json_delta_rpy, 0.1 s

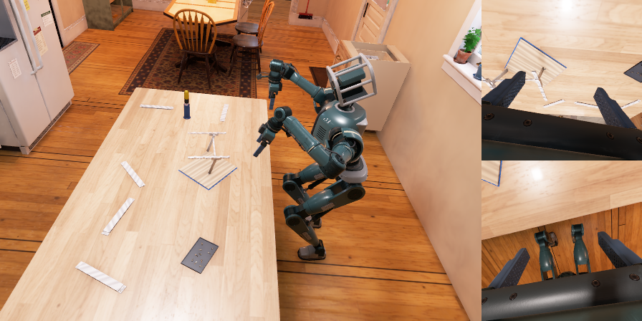R 409 -78 313, 0 0 -100, 0 -100 0, 110. L 477 301 284, 41 0 -91, 13 99 5, 110. Base. Camera 586 1478 1180, -2 -77 -64, -100 -4 9

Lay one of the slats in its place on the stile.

{"base": {"forward": 2.4, "left": -8.1, "turn_left": -0.3}}
